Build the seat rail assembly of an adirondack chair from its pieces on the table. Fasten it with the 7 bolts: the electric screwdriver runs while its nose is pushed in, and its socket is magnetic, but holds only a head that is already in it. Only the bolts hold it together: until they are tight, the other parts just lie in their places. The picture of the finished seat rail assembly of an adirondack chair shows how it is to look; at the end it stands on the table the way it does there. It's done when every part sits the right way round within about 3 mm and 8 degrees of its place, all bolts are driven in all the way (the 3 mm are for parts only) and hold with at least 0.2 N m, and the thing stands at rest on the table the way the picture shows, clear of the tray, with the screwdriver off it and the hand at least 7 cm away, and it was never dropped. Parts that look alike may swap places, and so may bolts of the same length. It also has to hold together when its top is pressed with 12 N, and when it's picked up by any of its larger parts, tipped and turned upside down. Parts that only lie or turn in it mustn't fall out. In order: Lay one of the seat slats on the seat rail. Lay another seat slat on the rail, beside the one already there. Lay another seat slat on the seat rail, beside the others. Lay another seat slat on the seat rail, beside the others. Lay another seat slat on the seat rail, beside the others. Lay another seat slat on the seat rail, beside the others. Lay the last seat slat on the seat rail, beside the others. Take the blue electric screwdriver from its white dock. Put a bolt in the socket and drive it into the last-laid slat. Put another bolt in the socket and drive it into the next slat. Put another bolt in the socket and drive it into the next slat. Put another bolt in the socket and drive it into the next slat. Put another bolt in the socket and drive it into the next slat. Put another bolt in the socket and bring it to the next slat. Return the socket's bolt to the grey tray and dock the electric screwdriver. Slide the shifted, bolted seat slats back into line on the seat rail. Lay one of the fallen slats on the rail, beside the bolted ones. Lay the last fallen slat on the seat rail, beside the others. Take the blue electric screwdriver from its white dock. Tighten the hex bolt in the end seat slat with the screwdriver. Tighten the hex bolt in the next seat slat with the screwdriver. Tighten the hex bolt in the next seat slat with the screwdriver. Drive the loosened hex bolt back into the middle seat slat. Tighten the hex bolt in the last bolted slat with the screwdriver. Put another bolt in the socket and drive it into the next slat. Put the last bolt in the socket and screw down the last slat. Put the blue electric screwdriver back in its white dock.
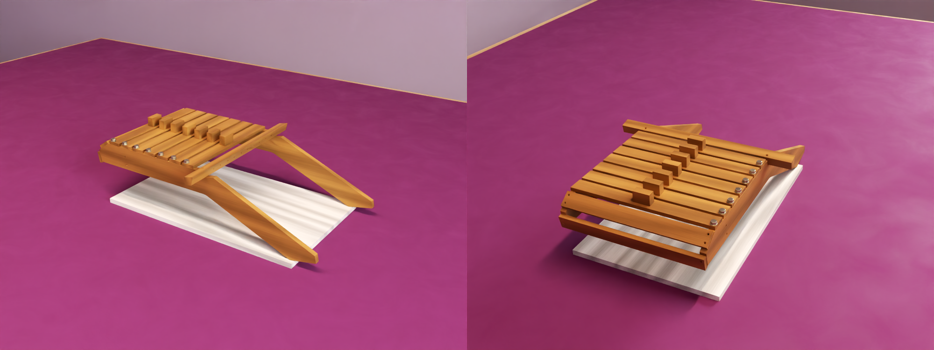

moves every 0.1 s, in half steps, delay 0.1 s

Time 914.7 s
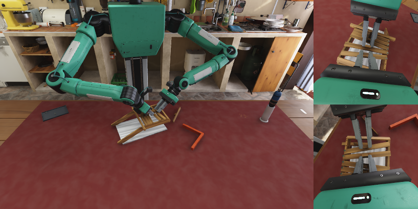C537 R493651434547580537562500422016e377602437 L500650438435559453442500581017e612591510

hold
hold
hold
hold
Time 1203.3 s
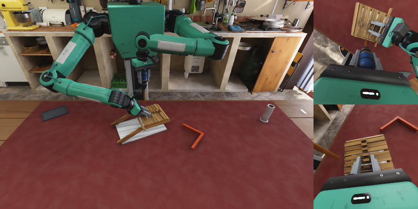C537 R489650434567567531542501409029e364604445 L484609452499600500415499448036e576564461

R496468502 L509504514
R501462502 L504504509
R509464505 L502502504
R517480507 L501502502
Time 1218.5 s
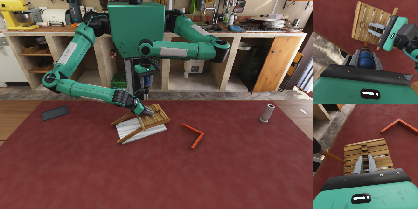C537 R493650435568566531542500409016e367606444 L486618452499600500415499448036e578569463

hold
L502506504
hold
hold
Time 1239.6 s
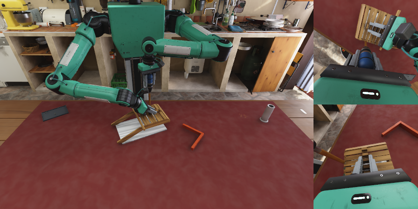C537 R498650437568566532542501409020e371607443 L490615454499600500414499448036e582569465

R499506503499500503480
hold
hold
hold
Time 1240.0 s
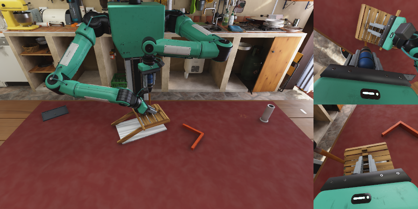C537 R498650437568566532542501409016e371607443 L490616454499600500414499448036e582569465

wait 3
R499508503 L499498503
R499510503 L499500503
R501512502 L501502502
L501504502
R499514503e504498498 L503504501
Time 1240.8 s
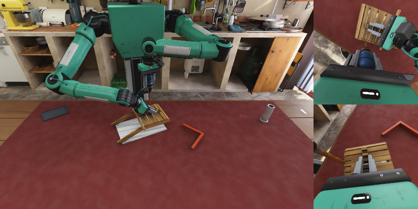C537 R498650437568566532542501409016e371607443 L490616454499600500414499448036e582569465

R500516504 L503502501
L503504501
L501506502
L500508500
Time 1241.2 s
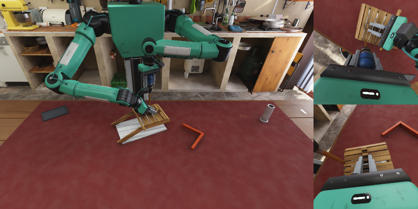C537 R498650437568566531542500409016e371607443 L490617454499600500414499448036e582569466

L500508500
L501508502
L501510502
L501508502
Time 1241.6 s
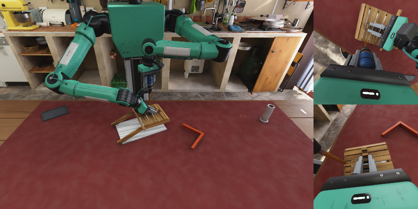C537 R498650437568566531542500409016e371607443 L490618454499600500415499448036e582570466

L499508503
L499510503
hold
L501510502
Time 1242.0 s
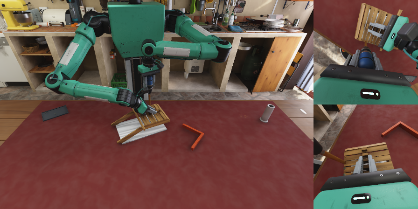C537 R498650437568566531542500409016e371607443 L490618454500600500415500448036e582570465

hold
hold
hold
hold
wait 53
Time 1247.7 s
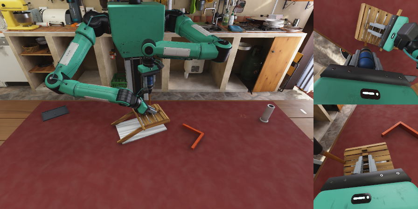C537 R498650437568566531542500409016e371607443 L490618454500600500414500448036e582570465

hold
hold
hold
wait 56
R499516503501500502515
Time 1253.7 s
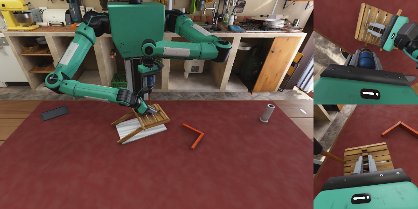C537 R498650437568566531542500409016e371607443 L490618454500600500414500448036e582570465

R499516503501500502513 L501508502
R499516503500500504500 L499506503
L499502503
L499496503
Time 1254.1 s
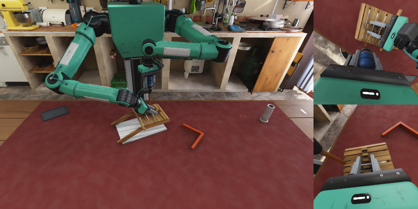C537 R498650437568566532542500409029e371607443 L490618454500600500415500448036e582570465

R497514504 L499492503
L500490504
L500486504
R497512504 L500478504
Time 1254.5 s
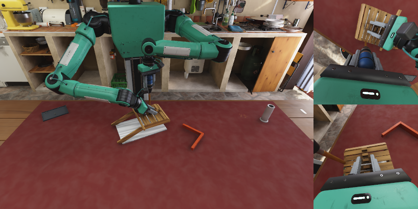C537 R498650437568566532542500409029e371607443 L490616454499600500414499448036e582569465

L501474502
R497508504 L501472502
R499500503 L502470499
R499490503 L502470499
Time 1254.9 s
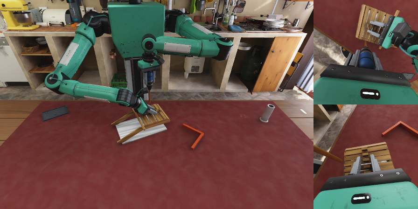C537 R498650437568567532542501409029e371607443 L490611454499600500414499448036e582566465

R496474502 L501476502
R487460502 L499484503
R470460503502504504500
R452466506503506507500
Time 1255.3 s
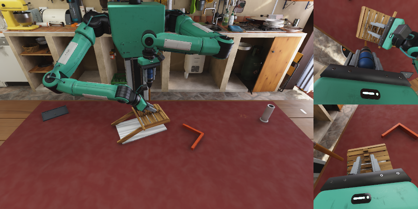C537 R495644438567568531541502409029e367603442 L490608454499600500414499448036e582564464

R433480508506510513500
R416494510508512516500 L501498502
R402508514508516521500
R395514517508518521500
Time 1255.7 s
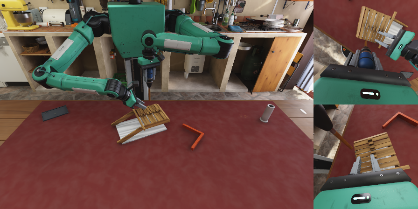C537 R477642439562573528531510406029e354596447 L490608453499600500414499448036e582564464

R392516516509518522500
R392512516509518522500
R392514516508520521500
R392516515508520521480
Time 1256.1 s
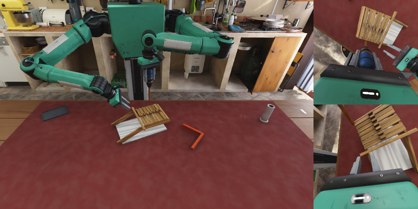C537 R454645442554581525515519403029e337587456 L490608453499600500414499448036e582564464

R390518515506520522500e437444548
R392516515506520522500
R393514514505522520500
R392514516505522520500
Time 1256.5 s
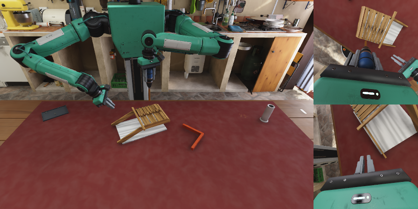C537 R431649445545587521497525403009e324575468 L490608453499600500414500448036e582564464

R394514515503522521500
R395514513503522521500
R392512516503522521500
R393510523501524520500
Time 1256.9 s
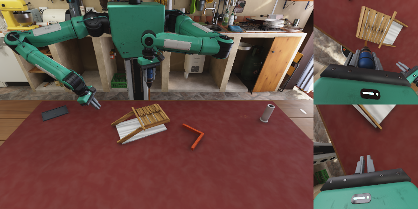C537 R408652448535592517477526406009e315562481 L490608453499600500414499448036e582564464

R397512525501524520500
R396514524501524520500
R394516520500524518500
R392514516500524518500
